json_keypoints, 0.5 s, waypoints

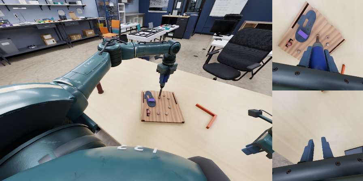R 440 -260 130, 0 0 -100, 87 -49 0, 21. L 588 174 189, 0 0 -100, 87 -50 0, 32. Base. Head 35 43. Camera 97 48 547, 60 42 -68, 57 -82 0
{"right": {"points": [439.5, -259.8, 250.1, 421.8, -249.5, 130.1, 457.7, -269.9, 130.1]}, "left": {"points": [587.6, 174.5, 309.4, 610.3, 161.4, 189.4, 565.4, 187.2, 189.3]}, "base": [0.0, 0.0, 0.000], "head": [0.612, 0.750]}

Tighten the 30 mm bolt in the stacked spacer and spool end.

{"right": {"points": [439.8, -259.7, 249.9, 422.0, -249.4, 129.9, 457.9, -269.8, 129.9]}, "left": {"points": [587.6, 175.7, 301.3, 596.4, 170.2, 181.4, 578.9, 180.3, 181.3]}, "base": [0.0, -0.1, 0.000], "head": [0.610, 0.750]}
